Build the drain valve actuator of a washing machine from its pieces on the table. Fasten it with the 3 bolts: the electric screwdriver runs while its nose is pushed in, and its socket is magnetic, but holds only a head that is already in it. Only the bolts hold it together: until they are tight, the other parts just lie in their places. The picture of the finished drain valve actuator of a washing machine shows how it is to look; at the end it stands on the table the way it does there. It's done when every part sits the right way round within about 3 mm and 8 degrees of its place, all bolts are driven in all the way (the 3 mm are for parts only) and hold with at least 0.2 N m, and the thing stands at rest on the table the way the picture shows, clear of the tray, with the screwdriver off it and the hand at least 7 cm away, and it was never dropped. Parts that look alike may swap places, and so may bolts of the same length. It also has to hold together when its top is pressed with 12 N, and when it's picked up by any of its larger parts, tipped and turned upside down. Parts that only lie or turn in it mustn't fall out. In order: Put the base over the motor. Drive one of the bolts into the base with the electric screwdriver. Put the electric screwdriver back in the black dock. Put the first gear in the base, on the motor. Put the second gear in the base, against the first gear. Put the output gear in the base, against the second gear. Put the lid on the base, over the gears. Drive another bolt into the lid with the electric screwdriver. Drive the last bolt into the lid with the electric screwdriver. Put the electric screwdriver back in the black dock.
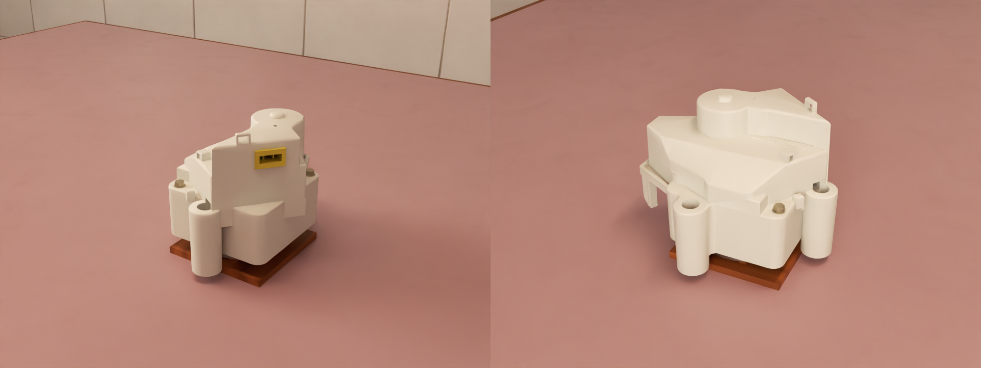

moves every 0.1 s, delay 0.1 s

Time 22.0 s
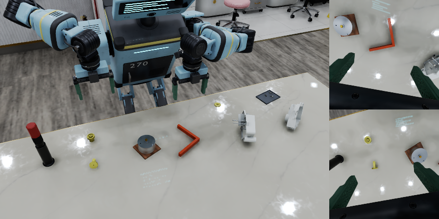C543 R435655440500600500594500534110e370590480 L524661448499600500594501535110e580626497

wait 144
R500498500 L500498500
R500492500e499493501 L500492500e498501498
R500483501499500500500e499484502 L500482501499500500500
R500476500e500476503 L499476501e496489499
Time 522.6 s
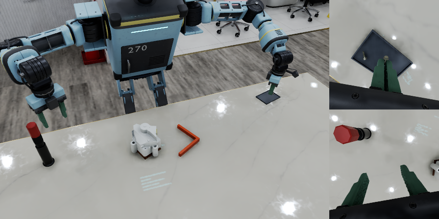C543 R399664413500600500569500572063e352627469 L644720526499600498448498414003e614630589

R456500503500510500500 L472497462497516506500
R462500502500509500500 L468500459497518506500
R468501501500508500500 L465500458496519507500
R477501501500506500500 L463499459495520507500
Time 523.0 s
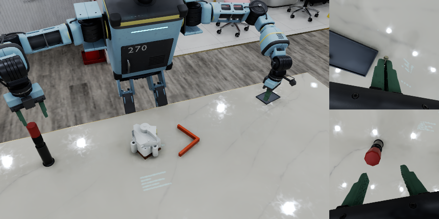C543 R381664414500600500579499561063e345626479 L631718509489599496429489430003e616629579

R485500501500503500500 L462498461494520507500
L461497463493520507500
R498500500500501501500 L460496464492521507500
L459494465492521507500
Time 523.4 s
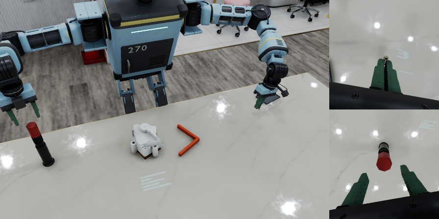C543 R376664415501600500582499558063e343626482 L614717492477597492413476456003e616630567

R500500500500500500500 L458491466491521507500
L456488469490521507500e497500478
L455487473489520506500
L454485475489520506500
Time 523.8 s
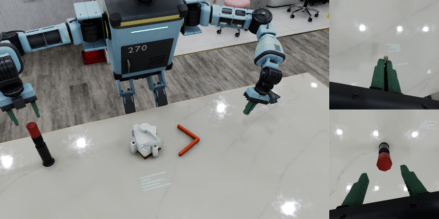C543 R376664415500600500582500557063e343626482 L595713478465593488408463490003e615631556

L453485478489520506500
L453483479487520506500
L453482481487519506500e496500484
L453479483487518505500
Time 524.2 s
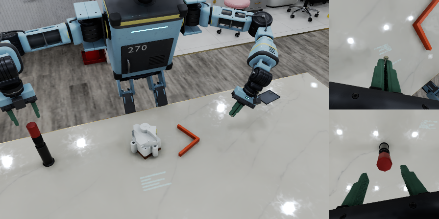C543 R376664415500600500582500557063e343626482 L575706468453587484413457525003e614632549

L453477485486518505500
L453476488486518505500
L453475491486516505500
L452474494485516505500e497498489
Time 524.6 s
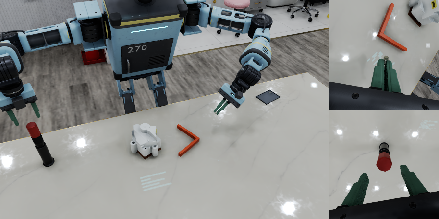C543 R376664415500600500582500557063e343626482 L554696462442580481427460556003e612632543

L454476497485515505500
L458477500487513504500
L465479502489510503500
L474485502492508502500
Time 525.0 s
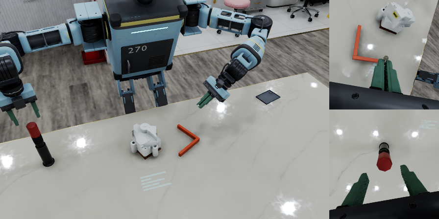C543 R376664415500600500582500557063e343626482 L535685461434572478443471577003e611631538

L483491501495505502500
L491495500
hold
hold
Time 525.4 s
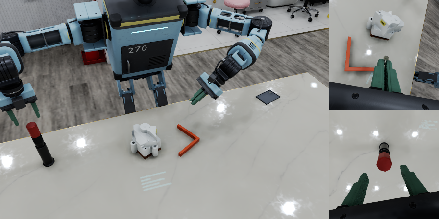C543 R376664415500600500582500557063e343626482 L528682461431569478448475582003e610632536

hold
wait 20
R500503501500496500500
R500506501499492500500
R499512502499488500500
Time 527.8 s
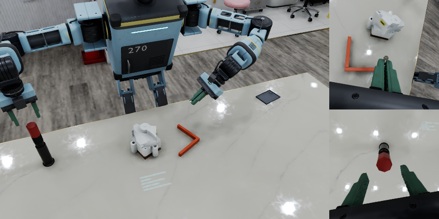C543 R376665415500600500580500561063e342626482 L528682461431569478448475582003e610632536

R499518503499485500500
R499524502500486500500
R499528500500490499500
R500531500
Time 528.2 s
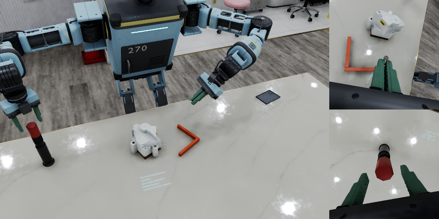C543 R375674416500600499566500575063e341627484 L528682461431569478448475582003e610632536

R500531501500499500500
R500527501
R499521500
R499514499499500500500
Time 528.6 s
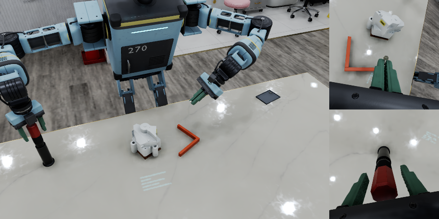C543 R375686416501600500564500577063e341628485 L528682461431569478448475582003e610632536

R500508500
hold
hold
R500500500500500500460
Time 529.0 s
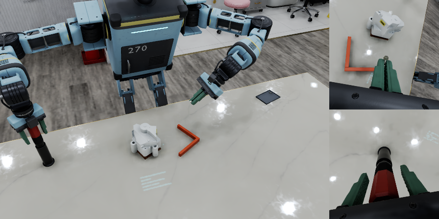C543 R375689416501600499564501577063e341629485 L528682461431569478448475582003e610632536

R500500500500500500460
R500500500500500500461
hold
hold
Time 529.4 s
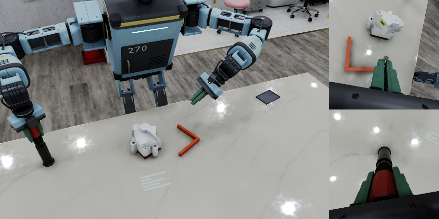C543 R375689416501600499564501577034e341629485 L528682461431569478448475582003e610632536

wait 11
R500499500
R500494500
R500486500
R500475500
R501465499
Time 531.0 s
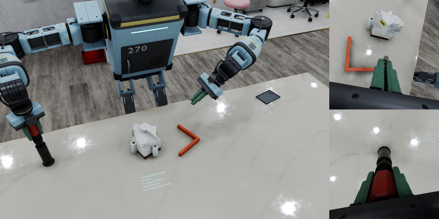C543 R375686416501600499564500577034e341629485 L528682461431569478448475582003e610632536

R501458499
R502455499e503492495
R504457500
R507463501501500499500
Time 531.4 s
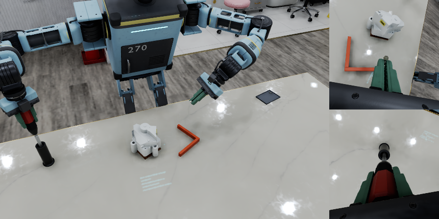C543 R376667415501600499564501577034e341626484 L528681461431569478448475582003e610631536

R516473503502501499500
R527478504503502497500
R538484505504502497500e512497481
R545488505505502497500
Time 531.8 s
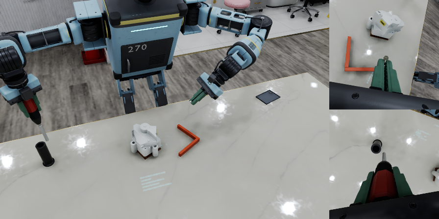C543 R384656417503600502566496575034e344625479 L528682461431569478448475582003e610631536

R550490506506502496500
R551492507507503495500e519498476
R552492507506503495500
R553492507506503496500
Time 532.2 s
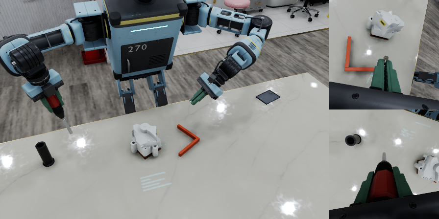C543 R406653420509599511568485572034e352624469 L528682461431569478448475582003e610631536

R554493507506503496500e525497476
R554494506506503496500
R552493507506503496500
R551493507506503495500
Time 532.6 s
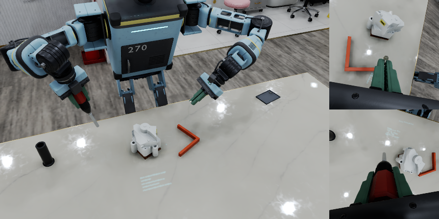C543 R430650423515597520570475567034e363624459 L528682461431569478448475582003e610631536

R551493508506503495500
R551493509507502496500e531497482
R552492508507502496500
R552492508506503496500
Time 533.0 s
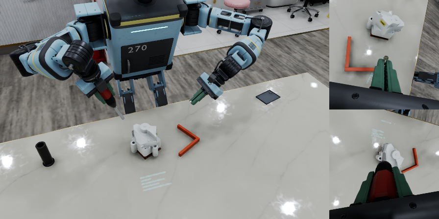C543 R452647427522593529571464561034e377623450 L528682461431569478448475582003e610631536

R552493508506503496500
R552494508507503497500e538498488
R553493507507503496500
R553491506506502496500
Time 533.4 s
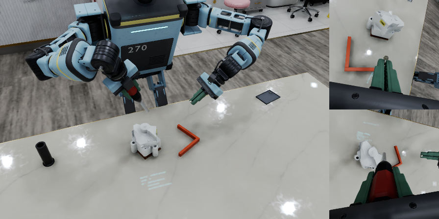C543 R475644431528589537571455554034e393623444 L528682461431569478448475582003e610631536

R552492506506502496500
R550492506506503497500e540496496
R546495507506503497500
R540498509505502497500
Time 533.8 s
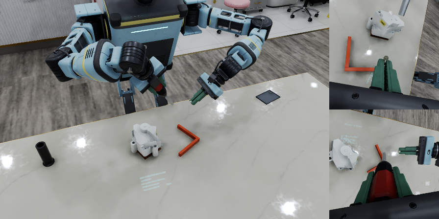C543 R498642433534583544571447546034e412622441 L528682461431569478448475582003e610631536

R531501509504501497500
R522504507503501498500
R512505505
R505504504
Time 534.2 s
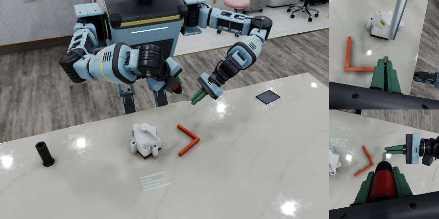C543 R510643437537580548570442542034e423623441 L528682461431569478448475582003e610631536

R501502502
hold
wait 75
R500500501
R502502503
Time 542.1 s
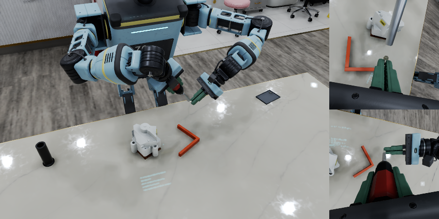C543 R511644438537580548570442542034e424624441 L528682461431569478448475582003e610631536

R503505505e500500500
R504507507
R504507507
R503506505
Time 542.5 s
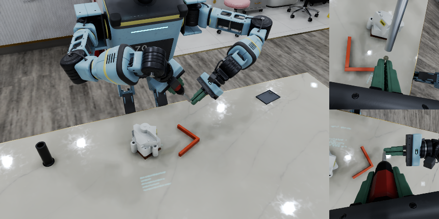C543 R512646440537580548570442542034e423625441 L528682461431569478448475582003e610631536

R502503503 L500499500
R501501501
R501500501
R501501499
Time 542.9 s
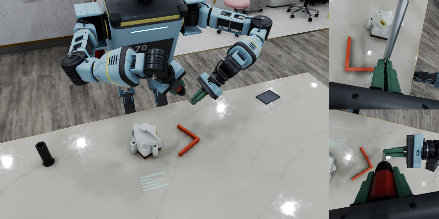C543 R513648441537580548570442542034e424626441 L528682461431569478448475582003e610631536

R502501498
R502498500
R501496503 L500500501500501500500
R498497504
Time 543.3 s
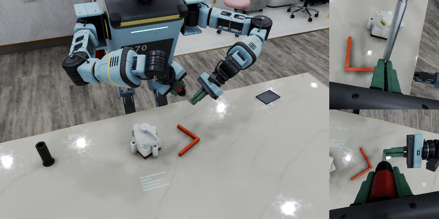C543 R514649441536579549570442542034e425626442 L529682461431569478448475582003e610631536

R495500503
R495501499
R498501497
R502500496
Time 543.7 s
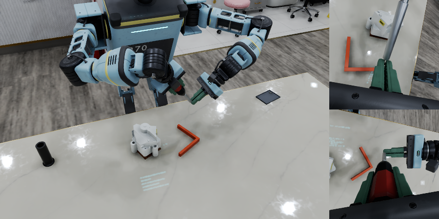C543 R513649442538579547570442542034e422627441 L528682461431569478449475582003e610631536

R504499498 L501500500
R503497500
R500497502
R498498503
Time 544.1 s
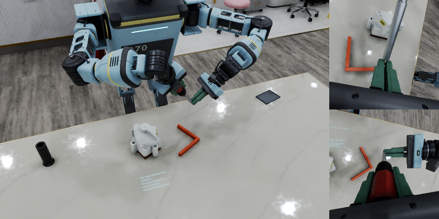C543 R514649441536580548570442542034e425626442 L529682461431569478449475582003e610631536

R497500502
R497500500
R499501498
R501500498
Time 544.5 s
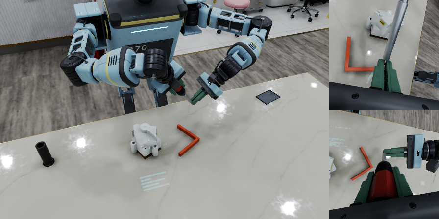C543 R513649442538579548570442542034e423627441 L528682461431569478449475582003e610631536

R502499499
R502498500
R501498501
R499499501
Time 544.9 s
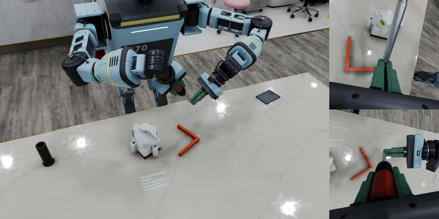C543 R514649441537579548570442542034e424627442 L529682461431569478449475582003e610631536

hold
R499500499
hold
hold
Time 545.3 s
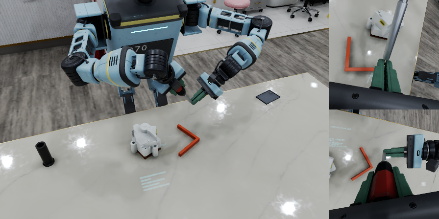C543 R513649442537579548570442542034e424627441 L528682461431569478449475582003e610631536

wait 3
R501500500
R502501500
R501500501
R500499502
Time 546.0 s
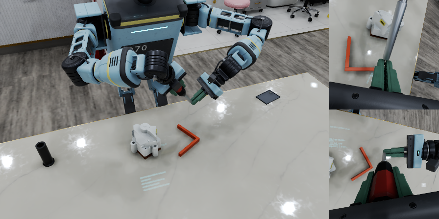C543 R514649441537579549570442542034e424627442 L529682461431569478449475582003e610631536

R499499502
R498500501
R500501500
R501501499
